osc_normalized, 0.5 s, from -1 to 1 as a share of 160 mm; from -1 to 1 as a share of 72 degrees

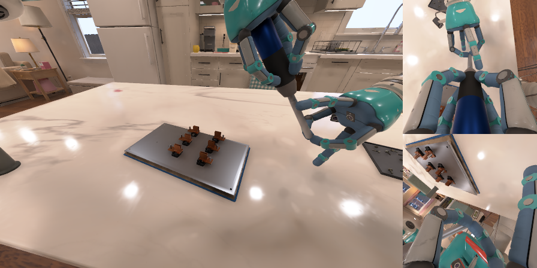R 390 -180 108, -17 80 -57, -98 -20 0, 0, tips 0 -5 111, 89 0 114, 0 6 110, -84 0 117. L 407 -99 223, -13 -60 -79, -72 -49 49, 23, tips 0 19 122, 18 0 122, 0 -18 121, -19 0 122. Base. Camera 166 7 261, 83 7 -56, 8 -100 0

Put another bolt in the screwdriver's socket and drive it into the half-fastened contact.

[0.001, -0.002, 0.001, 0.000, 0.000, 0.000, 0.78, 0.000, -0.057, 0.000, 0.021, 0.000, -0.020, 0.000, 0.050, 0.005, -0.046, 0.000, -0.033, 0.000, 0.000, 0.000, 0.000, 0.000, 0.000, 0.87, 0.000, 0.000, 0.000, 0.000, 0.000, 0.000, 0.000, 0.000, 0.000, 0.000, 0.000, -0.006, 0.000, 0.000, 0.000]
